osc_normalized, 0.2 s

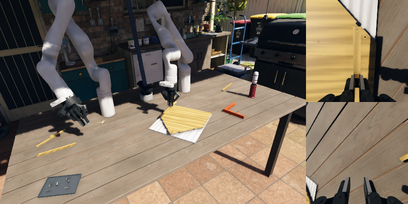R 306 -509 142, 32 29 -90, -58 -69 -43, 24. L 322 20 90, -1 -4 -100, -85 -52 3, 7. Camera 1196 -536 641, -80 39 -46, 47 88 -7

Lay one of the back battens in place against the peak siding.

[-0.186, -0.216, -0.053, -0.073, 0.109, -0.099, 0.44, -0.039, 0.052, -0.075, 0.045, -0.009, -0.018, 1.00]
